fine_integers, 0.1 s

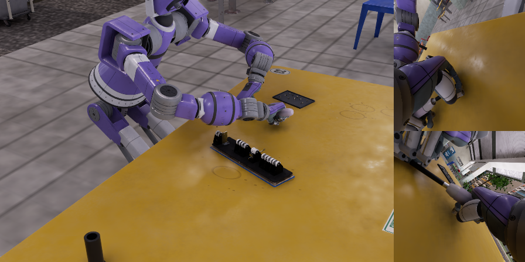R 612 47 6, 38 38 -84, 0 91 41, 0, tips 35 64 102, 20 38 67, 6 37 67, -10 35 60. L 460 58 -3, 28 -11 -95, 34 94 0, 0, tips 19 -42 105, 19 -53 106, 7 -45 63, -10 -43 56. Base. Camera 1275 -1522 905, -49 73 -48, 84 54 -3
61238,4697,615,1213,26952,5810,0,3479,6399,10218,1999,3807,6725,576,3724,6669,-977,3537,6016,45973,5786,-308,4950,28000,-821,0,1937,-4151,10524,1917,-5293,10623,658,-4473,6284,-988,-4269,5567,0,0,0

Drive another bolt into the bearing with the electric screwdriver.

60953,4983,472,1195,26948,5786,0,3430,6520,10137,2071,4619,5727,550,4677,5875,-1058,4418,5386,46250,5785,-390,4916,27962,-788,0,1896,-4460,10339,1903,-5053,10571,658,-4473,6383,-988,-4269,5666,5,14,1
